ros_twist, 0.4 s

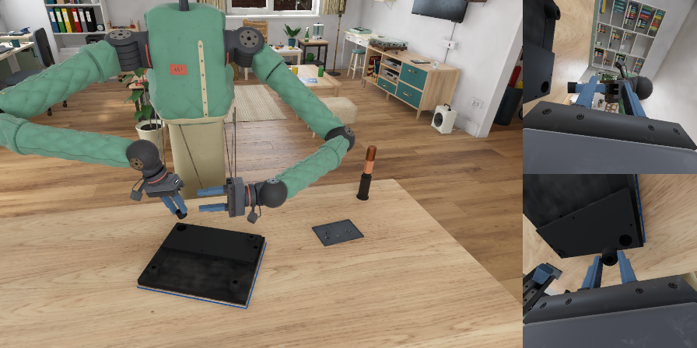R 663 -67 131, 1 36 -93, -50 -81 -32, 28. L 726 8 198, 1 -100 0, 0 0 100, 44. Base. Camera 1531 21 758, -84 17 -51, 19 98 1

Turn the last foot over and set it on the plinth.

right_twist: {linear: {x: -0.032, y: -0.001, z: -0.031}, angular: {x: -0.65, y: 0.00, z: -0.01}}
right_gripper: {position: 0.000}
left_twist: {linear: {x: 0.000, y: 0.001, z: 0.000}, angular: {x: 0.00, y: 0.00, z: 0.00}}
left_gripper: {position: 0.044}
cmd_vel: {linear: {x: 0.000, y: 0.000}, angular: {z: 0.000}}
